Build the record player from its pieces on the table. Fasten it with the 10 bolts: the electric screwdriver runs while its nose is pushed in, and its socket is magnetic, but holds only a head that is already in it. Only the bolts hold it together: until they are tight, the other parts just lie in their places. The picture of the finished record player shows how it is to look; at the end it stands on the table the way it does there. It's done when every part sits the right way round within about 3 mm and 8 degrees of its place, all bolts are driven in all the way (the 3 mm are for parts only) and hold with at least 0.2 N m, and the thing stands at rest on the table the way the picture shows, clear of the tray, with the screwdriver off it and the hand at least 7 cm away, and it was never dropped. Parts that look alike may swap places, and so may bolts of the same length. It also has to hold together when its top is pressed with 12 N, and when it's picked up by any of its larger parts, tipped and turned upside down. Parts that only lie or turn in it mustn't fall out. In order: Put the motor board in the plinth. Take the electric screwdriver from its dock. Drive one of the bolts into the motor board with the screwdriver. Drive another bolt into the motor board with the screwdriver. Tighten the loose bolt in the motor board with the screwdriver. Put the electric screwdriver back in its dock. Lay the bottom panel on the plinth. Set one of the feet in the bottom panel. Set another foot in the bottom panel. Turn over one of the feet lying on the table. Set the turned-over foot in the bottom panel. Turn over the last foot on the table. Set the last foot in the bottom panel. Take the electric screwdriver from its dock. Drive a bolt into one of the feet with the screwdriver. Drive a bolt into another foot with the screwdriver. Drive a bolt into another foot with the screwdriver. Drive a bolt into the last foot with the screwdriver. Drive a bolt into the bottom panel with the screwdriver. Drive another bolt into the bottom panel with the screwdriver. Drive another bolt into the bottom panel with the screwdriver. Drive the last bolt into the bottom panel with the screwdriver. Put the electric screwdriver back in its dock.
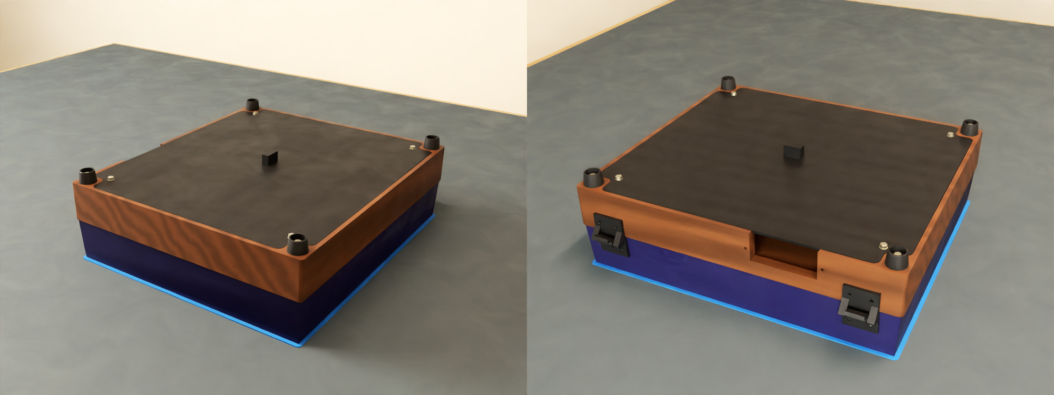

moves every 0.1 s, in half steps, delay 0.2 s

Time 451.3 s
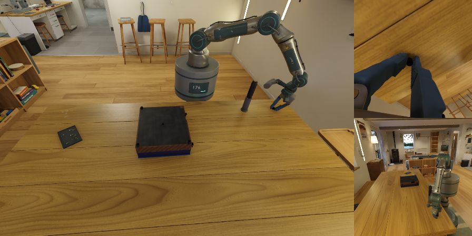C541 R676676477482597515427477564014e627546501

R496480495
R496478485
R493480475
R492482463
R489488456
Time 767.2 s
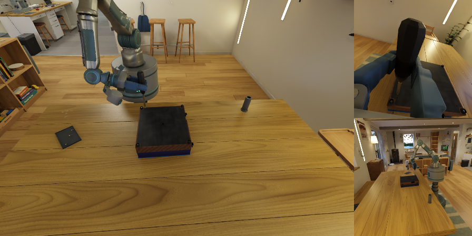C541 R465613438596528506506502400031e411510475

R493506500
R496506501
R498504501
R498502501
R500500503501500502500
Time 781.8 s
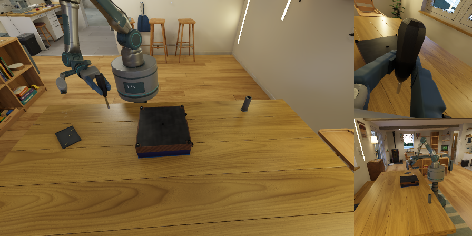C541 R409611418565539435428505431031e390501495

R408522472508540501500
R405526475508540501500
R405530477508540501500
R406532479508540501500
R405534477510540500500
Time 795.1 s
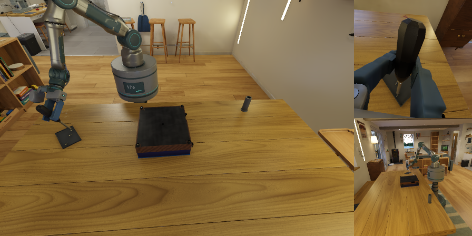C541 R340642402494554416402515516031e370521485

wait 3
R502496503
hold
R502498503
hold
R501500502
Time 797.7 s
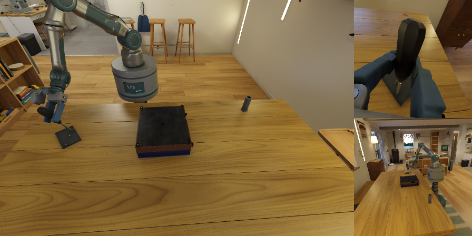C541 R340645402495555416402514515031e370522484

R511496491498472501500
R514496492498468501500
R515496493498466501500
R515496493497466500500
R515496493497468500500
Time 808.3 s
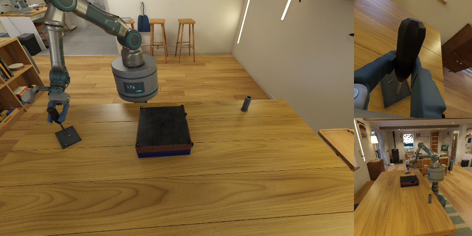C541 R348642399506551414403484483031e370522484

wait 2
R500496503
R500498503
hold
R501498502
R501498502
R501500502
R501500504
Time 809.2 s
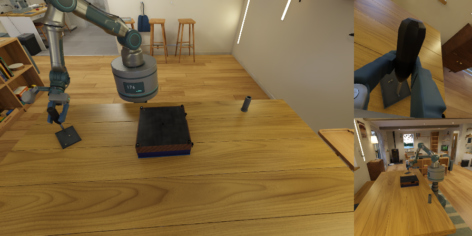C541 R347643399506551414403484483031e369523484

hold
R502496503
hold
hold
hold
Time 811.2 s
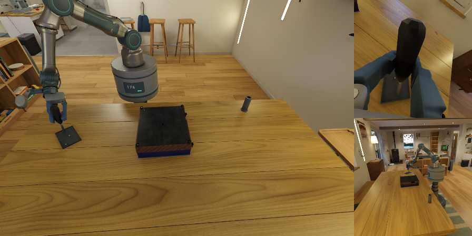C541 R350643401536551422414485451031e362528486

R509498511500468500500
R507498512500468500500
R505496514498468497500
R501494514498468494500
R495494514498468491500
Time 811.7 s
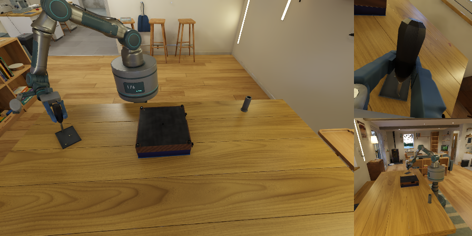C541 R352643404557551435432485428031e358534485

R493494513499470488500
R491494512499470486500
R490494510499470483500
R488494507501470484500
R486494505501472484500
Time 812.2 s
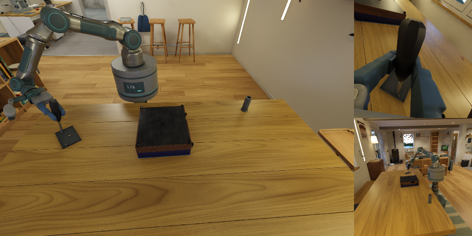C541 R350642407575545452451491413031e353545483

R486494505502474486500
R488496507502478486500
R488496507501486492500
R489496506499492496500
R489496506
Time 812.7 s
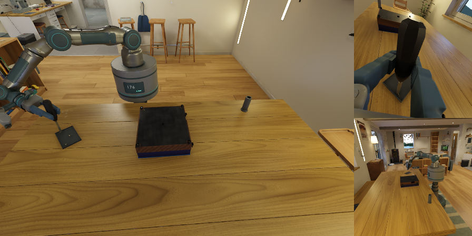C541 R346641408589536473471498404031e349565479

R491498502
R492498499
R492498496
R495496496
R496496498
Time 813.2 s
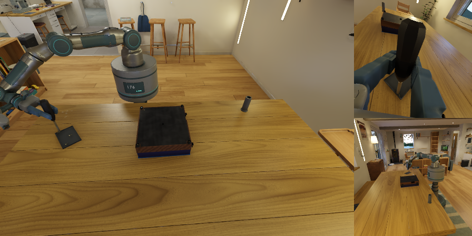C541 R343641408591534475474498403031e348573479

hold
hold
hold
hold
hold
hold
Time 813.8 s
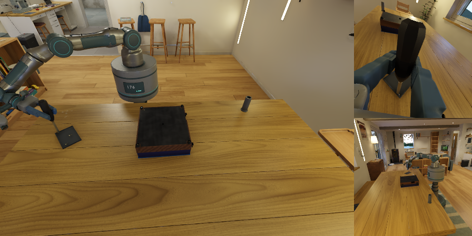C541 R342641407590534474473498404031e348574479

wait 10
R504496502
R505496504
R505490504500500500500
R504486502
R504482505496502501500
R504482512490502503500
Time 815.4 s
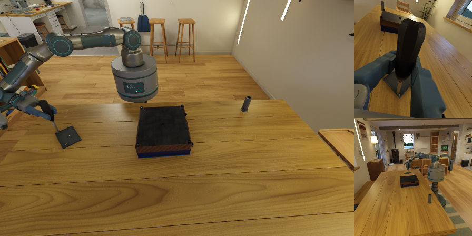C541 R343640408590535474473498404031e348573479

R507480525481506505500
R510478533475508507500
R516478538470512510500
R521484537470512513500
R525490536469512516500
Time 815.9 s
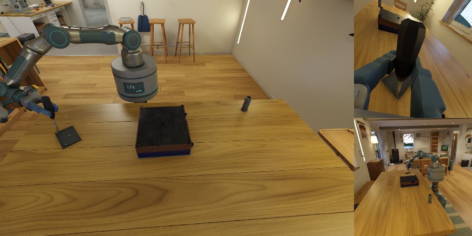C541 R344636412587533464469482407031e347556484

R530494533472514519500
R533498530473514523500
R537502525477514525500
R539510518479514529500
R540518512483514531500
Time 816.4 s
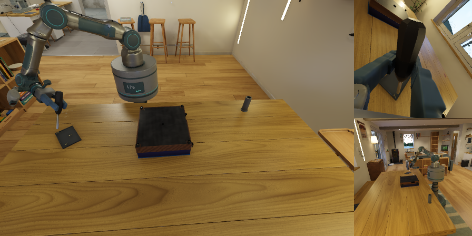C541 R351636420575534444463452421031e351537492

R542524508488512534500
R541528504492510536500
R541536501496508538500
R540542500502506539500
R534546499506504538500
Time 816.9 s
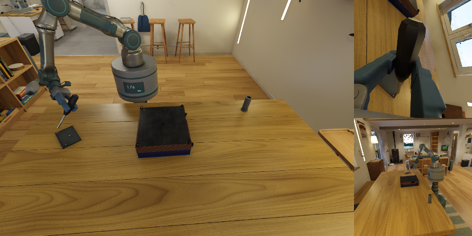C541 R361642422556546431472432432031e358527492

R530548497511502537500
R524550499514498535500
R521548501516496531500
R514538505513496523500
R508526504509498516500
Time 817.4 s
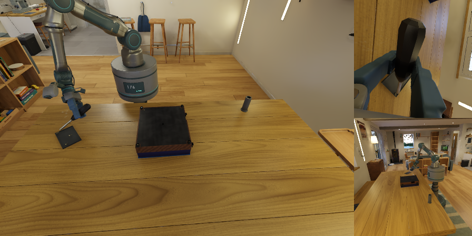C541 R368655420539564433491431428031e366524486

R504514505
R502506503502500503500
R501500502
hold
hold
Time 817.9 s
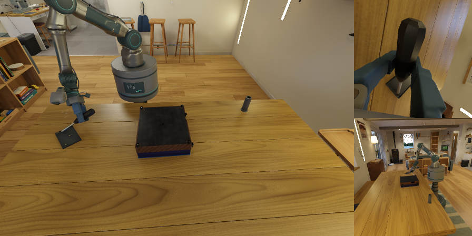C541 R370662421531573439502435424031e369524482

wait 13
R498496501
R494496499
R490496497
R490496497
R490496497
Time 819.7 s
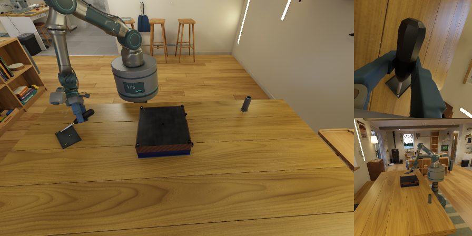C541 R369662420531573439501435424031e369524483

R492496499
R492496499
R493496498
R496496498
R499496498
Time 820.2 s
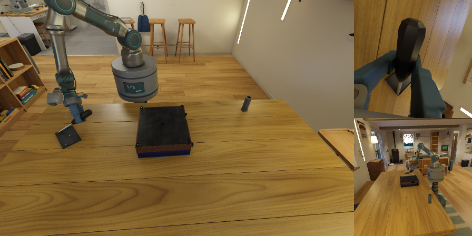C541 R366662419531573439502435424031e368525483

hold
hold
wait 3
R500500500506496501500
R502502503519490508500
R504506505530486513500
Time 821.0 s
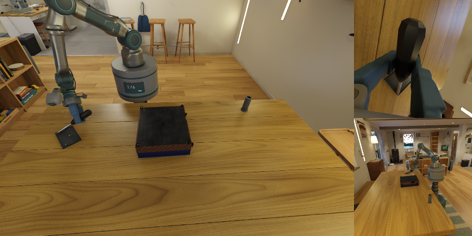C541 R366662419531573439501436423031e368525483

R502506506532484516500
R502506509534482514500
R500506507534484514500
R499506508533484517500
R499504508533482517500
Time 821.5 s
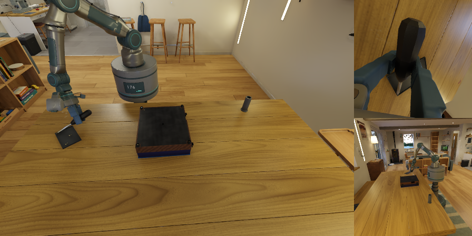C541 R366664420528589465519459411031e376522479

R499504508532482516500
R499504508532482516500
R497504510532482516500
R497502510535482516500
R497502510535482516500
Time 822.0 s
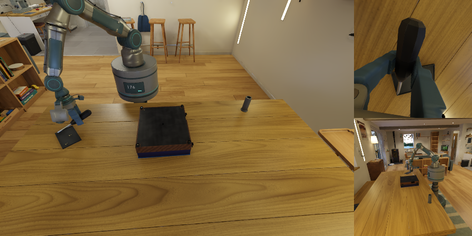C541 R366666421518598493534487407031e382524473

R499502511535482516500
R499502511534482514500
R497502512534482514500
R497500512534482514500
R497500512535482516500
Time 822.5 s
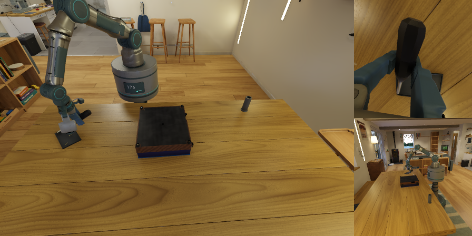C541 R365667424502597524547520414031e389531465

R494500512535482516500
R495498514534482514500
R497496512534482514500
R497496512537484515500
R497496510530486513500
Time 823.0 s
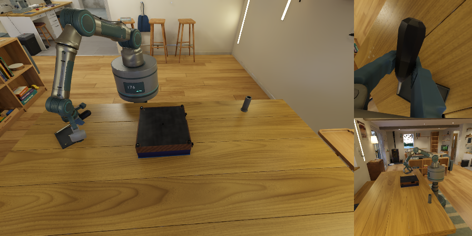C541 R364667427481583552554553435031e396545454

hold
R499496506
R501496504502500499500
hold
hold
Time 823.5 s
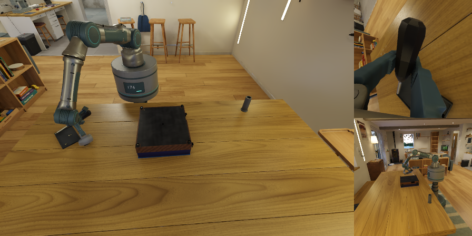C541 R363667428471572563554566448031e399552451

hold
R500496503
R500494503
R498492501
hold
R500492500
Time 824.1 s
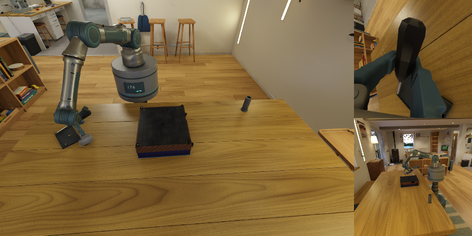C541 R363667428471572563554567449031e399552451

R504492502
R505490504
R506488505
R508486507
R507486510
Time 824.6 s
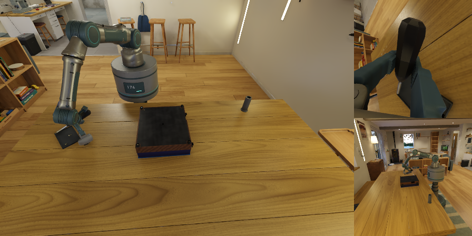C541 R363666428471572563554567449031e399551451

R507486512
R504488512
R503490510
hold
hold
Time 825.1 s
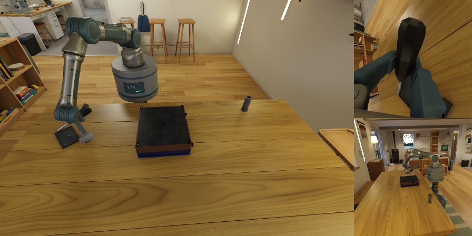C541 R364664430471572563554567449031e400548452

hold
hold
hold
hold
hold
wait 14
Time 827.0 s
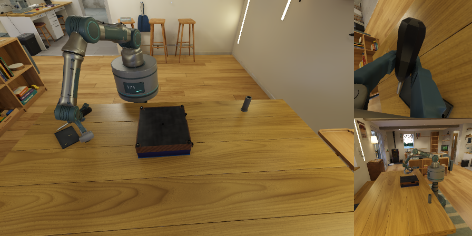C541 R364664431472572563554567449031e400548453

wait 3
R503492500
R507484500499500498500
R519472495496502495500
R538458491496506491500
R561446484495510486500
R580440479493514480500
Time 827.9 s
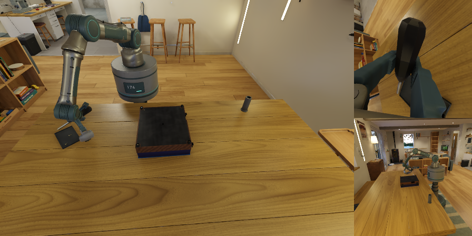C541 R366662430473573563555565448031e400545453

R592438475490516477500
R597438476491520474500
R601442473491520474500
R599446472489520473500
R598446470489520473500
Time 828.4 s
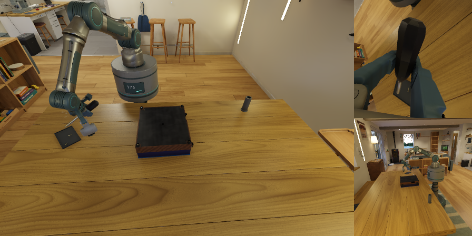C541 R385648424493580559558552437031e406534457

R597444471491520472500
R595444473492520473500
R595446470491522474500
R594448471491522474500
R594450471491522474500
